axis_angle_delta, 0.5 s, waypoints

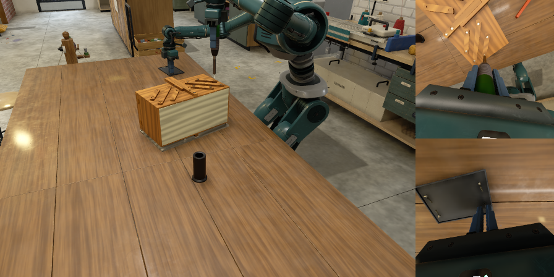R 530 -365 786, 0 0 -100, -46 89 0, 7. L 360 191 1078, 1 0 -100, -34 -94 0, 31. Base. Camera 506 1301 1373, -9 -84 -53, -99 11 0

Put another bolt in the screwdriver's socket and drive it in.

right position: 0.0 0.0 0.0; gripper: 1.7
left position: 0.0 0.1 -1.0; rotation: 0.58 0.81 0.07 0.2; gripper: 0.1
